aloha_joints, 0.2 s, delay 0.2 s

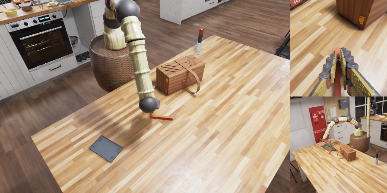R joints 24 50 27 69 20 78 15, 517 -114 803, -46 57 -68, 78 63 0, 10. Torso joints 225. Base. Camera 1090 -685 1587, -55 49 -67, 68 73 -2
[0.418, 0.865, 0.467, 1.209, 0.348, 1.364, 0.262, 0.08, 0.225, 0.000, 0.000, 0.000]

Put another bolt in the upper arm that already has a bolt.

[0.453, 1.140, 0.361, 0.990, 0.401, 1.723, 0.260, 0.08, 0.225, 0.000, 0.000, 0.000]
